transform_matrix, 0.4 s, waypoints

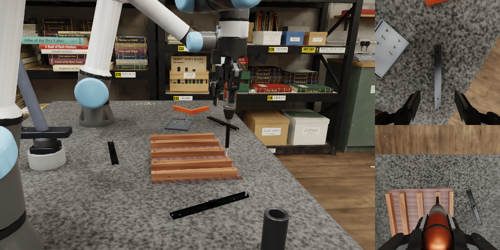R 525 -66 221, 0 0 -100, 0 -100 0, 34. L 602 367 105, 0 -1 -100, 90 44 -1, 63. Camera 337 -841 379, 9 95 -30, 100 -9 1
right matrix: 1.000 -0.002 -0.002 0.525 -0.002 -1.000 -0.005 -0.066 -0.002 0.005 -1.000 0.221; gripper: 0.034
left matrix: -0.438 0.899 -0.002 0.602 0.899 0.438 -0.008 0.367 -0.007 -0.006 -1.000 0.105; gripper: 0.063

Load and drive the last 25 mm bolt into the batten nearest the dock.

right matrix: 1.000 -0.002 -0.002 0.527 -0.002 -1.000 -0.005 -0.067 -0.002 0.005 -1.000 0.212; gripper: 0.025
left matrix: -0.438 0.899 -0.002 0.603 0.899 0.438 -0.009 0.367 -0.007 -0.006 -1.000 0.105
